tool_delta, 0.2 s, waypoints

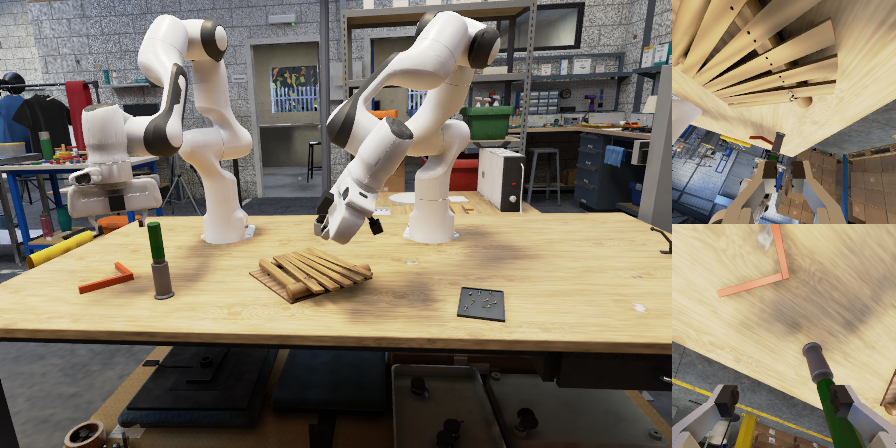R -537 257 1000, 0 100 -1, 88 0 47, 80. L -31 268 923, -56 80 20, 4 27 -96, 12. Camera 436, -1 26 96, 100 4 0

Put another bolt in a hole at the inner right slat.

R500500500500499500500 L520511488496495463500
